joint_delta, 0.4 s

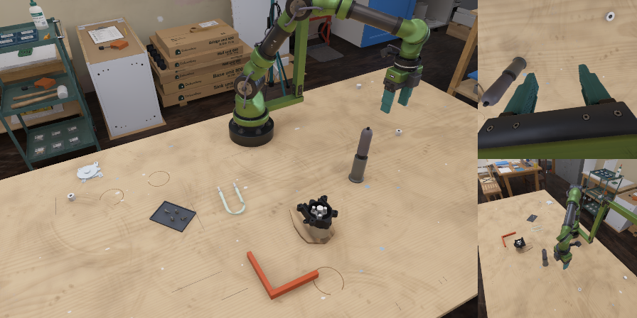R joints -40 26 6 80 -29 89 15, 329 324 209, 0 0 -100, -9 100 0, 64. Camera 960 -464 783, -70 30 -65, 42 90 -4

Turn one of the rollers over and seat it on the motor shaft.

R429588518472507422593491
